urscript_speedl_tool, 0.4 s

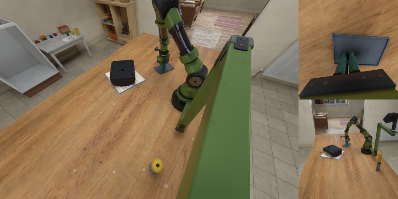R 110 521 689, 4 100 -3, 71 -1 71, 11. Camera 537, 0 81 59, 100 0 0

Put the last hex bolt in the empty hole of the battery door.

speedl(in_tool([0.000, -0.001, 0.000, 0.00, 0.00, 0.00]), a=5)
rq_move(255)
